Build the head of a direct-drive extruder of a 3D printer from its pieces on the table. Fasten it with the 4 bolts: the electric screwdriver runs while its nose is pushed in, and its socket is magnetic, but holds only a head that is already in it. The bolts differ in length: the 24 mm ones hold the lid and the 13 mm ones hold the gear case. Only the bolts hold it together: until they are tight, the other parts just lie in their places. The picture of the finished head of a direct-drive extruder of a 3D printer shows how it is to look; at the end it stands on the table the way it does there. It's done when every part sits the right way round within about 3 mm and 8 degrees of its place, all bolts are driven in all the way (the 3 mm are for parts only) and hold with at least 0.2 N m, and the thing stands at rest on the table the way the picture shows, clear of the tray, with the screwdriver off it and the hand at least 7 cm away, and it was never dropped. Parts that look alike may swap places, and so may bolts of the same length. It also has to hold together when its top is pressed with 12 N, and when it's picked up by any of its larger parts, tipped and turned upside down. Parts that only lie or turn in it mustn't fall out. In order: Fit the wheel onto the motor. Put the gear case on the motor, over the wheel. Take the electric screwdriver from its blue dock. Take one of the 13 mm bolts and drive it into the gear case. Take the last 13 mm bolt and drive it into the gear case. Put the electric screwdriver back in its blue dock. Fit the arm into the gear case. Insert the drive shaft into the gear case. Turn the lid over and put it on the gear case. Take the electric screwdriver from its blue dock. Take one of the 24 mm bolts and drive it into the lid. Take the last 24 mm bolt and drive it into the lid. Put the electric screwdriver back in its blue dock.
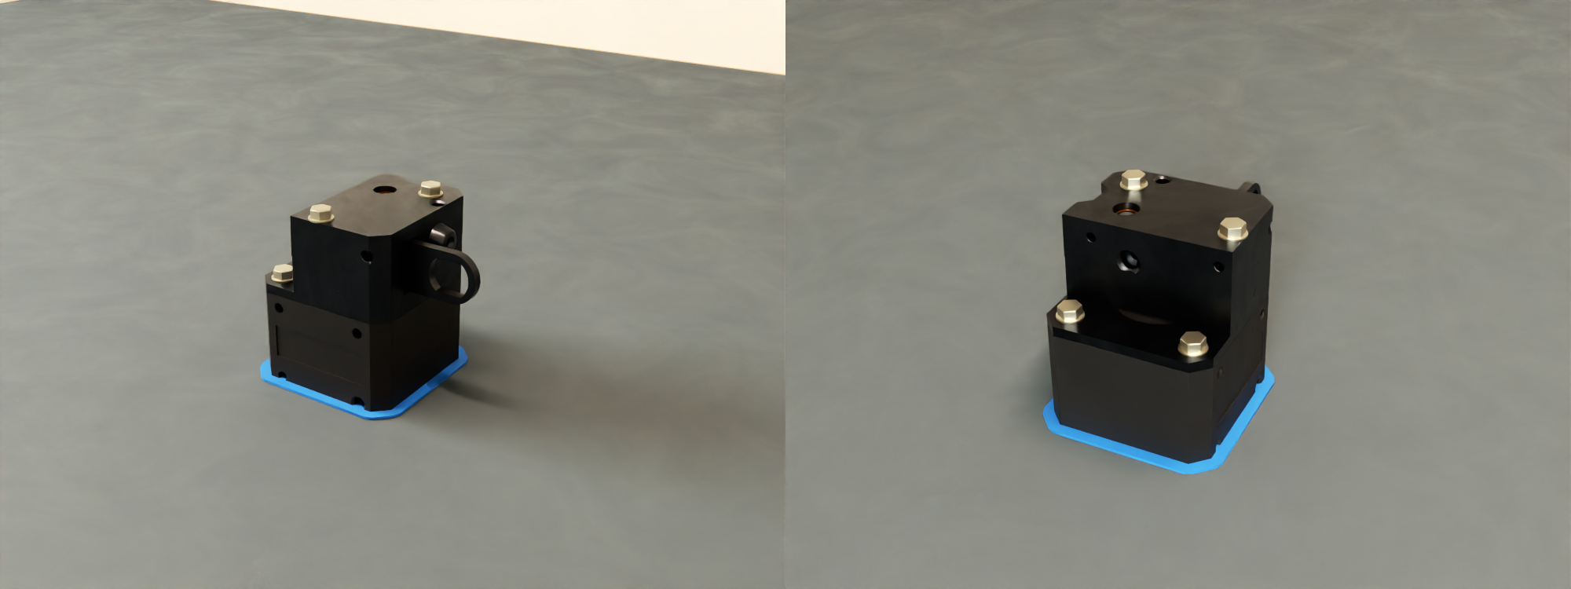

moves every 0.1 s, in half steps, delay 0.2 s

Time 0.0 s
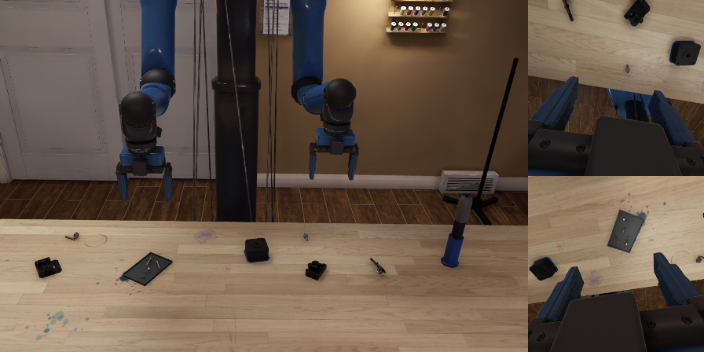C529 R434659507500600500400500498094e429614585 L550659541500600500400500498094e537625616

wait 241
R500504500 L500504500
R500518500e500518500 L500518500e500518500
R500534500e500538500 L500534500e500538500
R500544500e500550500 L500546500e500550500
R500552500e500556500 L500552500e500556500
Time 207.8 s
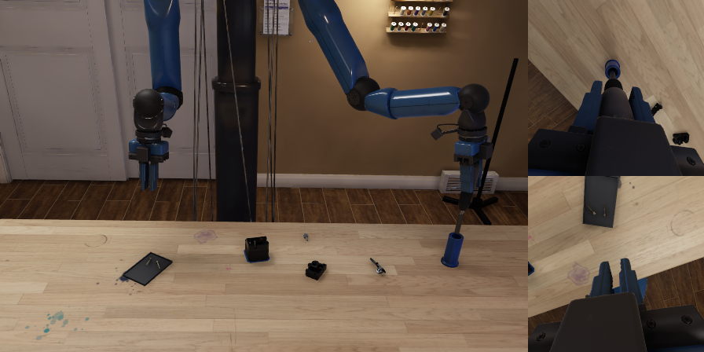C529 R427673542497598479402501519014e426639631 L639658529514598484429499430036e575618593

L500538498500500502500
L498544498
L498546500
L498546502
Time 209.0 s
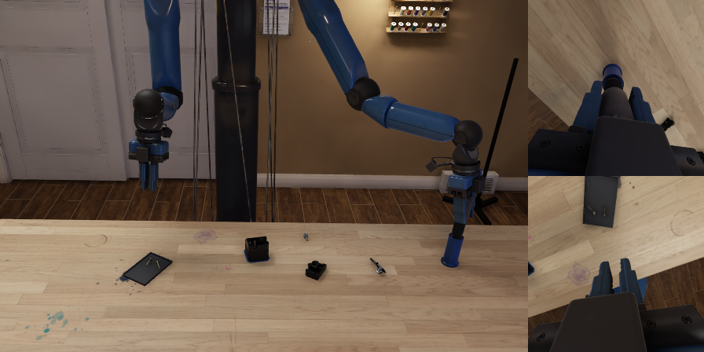C529 R427673542497598479402501519014e426639631 L640682528513598484429498429036e575619593

hold
hold
hold
L498500500
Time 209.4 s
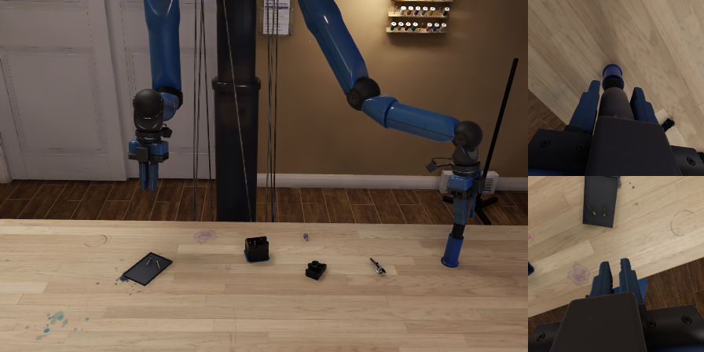C529 R426673542497598479402501519014e426639631 L640682528513598484429498429049e575618593

hold
hold
hold
hold
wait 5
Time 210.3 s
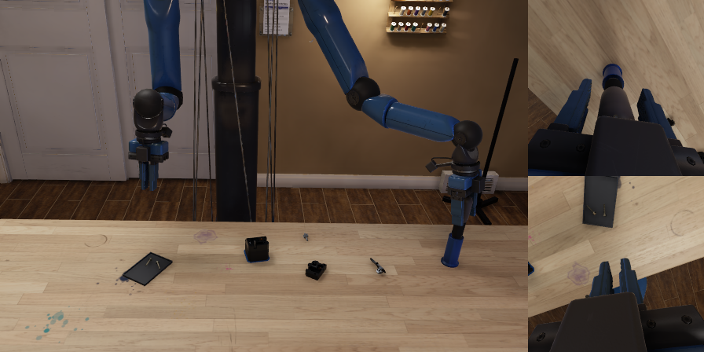C529 R426673542497598479402501519014e426639631 L639682528513598484429498429062e575619593

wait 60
L492496510
L481490521
L470484536
L461478547
L461468547
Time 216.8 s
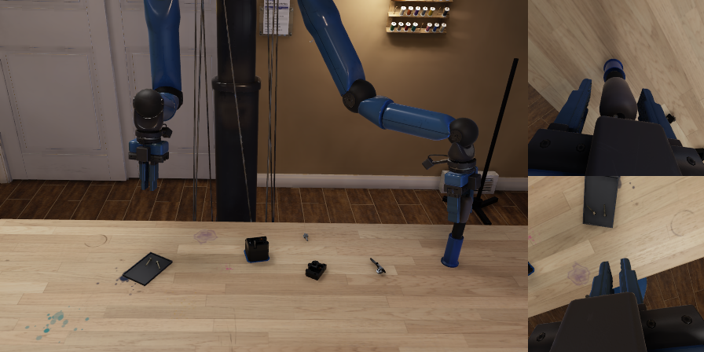C529 R427673542497598479402501519014e426639631 L637680531514598484429498429062e572621595

L466456540
L478446524
L490438510
L498434502
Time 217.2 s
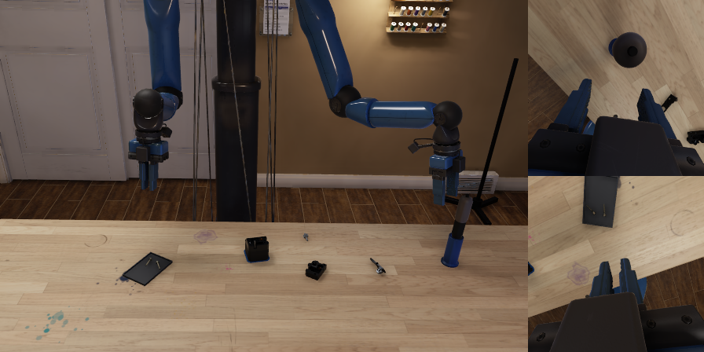C529 R426673542497598479402501519014e426639631 L629672541514598484429498429062e564628604

L500434502
L500444502
L500458500
L500476500
